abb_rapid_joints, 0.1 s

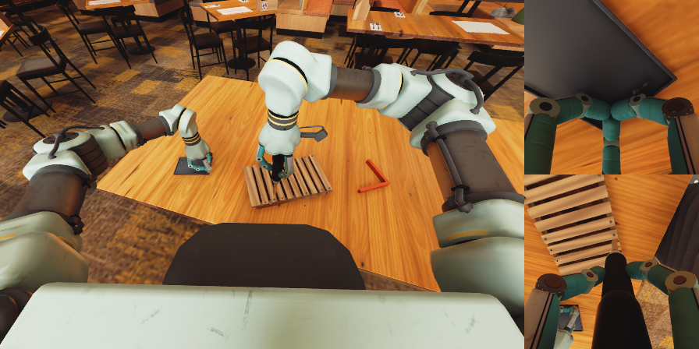R joints 92 19 -80 116 -127 122 85, 397 -31 220, 1 1 -100, -87 50 0, 22, tips 0 -15 146, 22 13 146, -13 8 146. L joints 75 37 -92 74 -119 92 -10, 549 249 3, -10 -9 -99, 95 -32 -7, 2, tips 0 8 132, 8 -5 132, -8 -5 133. Torso joints 329. Base. Camera 99 2 594, 58 1 -81, 2 -100 0
T_ROB_R: MoveAbsJ [91.9,19.1,-79.7,115.6,-126.6,122.4,84.8], vmax, fine, tool0;
T_ROB_R: g_MoveTo 21.5;
T_ROB_R: Set_thumb [0.0,-15.1,146.3];
T_ROB_R: Set_index [22.1,12.6,146.2];
T_ROB_R: Set_middle [-13.3,8.4,145.7];
T_ROB_L: MoveAbsJ [74.8,37.0,-91.8,73.7,-118.6,92.5,-9.7], vmax, fine, tool0;
T_ROB_L: g_MoveTo 2.4;
T_ROB_L: Set_thumb [0.0,8.3,132.1];
T_ROB_L: Set_index [8.2,-5.2,132.0];
T_ROB_L: Set_middle [-8.1,-5.0,133.5];
Set_torso [329.2];
Set_base [0.0,0.0,0.0];

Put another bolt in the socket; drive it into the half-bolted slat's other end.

T_ROB_R: MoveAbsJ [92.1,19.1,-79.6,115.5,-126.5,122.5,84.6], vmax, fine, tool0;
T_ROB_R: g_MoveTo 6.6;
T_ROB_R: Set_thumb [2.0,2.9,137.0];
T_ROB_R: Set_index [-5.4,-2.8,129.7];
T_ROB_R: Set_middle [9.7,-0.7,131.7];
T_ROB_L: MoveAbsJ [74.5,36.9,-91.9,73.4,-118.5,92.4,-9.9], vmax, fine, tool0;
T_ROB_L: g_MoveTo 0.0;
T_ROB_L: Set_thumb [0.0,8.3,131.1];
T_ROB_L: Set_index [7.2,-4.2,131.0];
T_ROB_L: Set_middle [-5.1,-3.0,130.5];
Set_base [0.0,0.2,0.0];
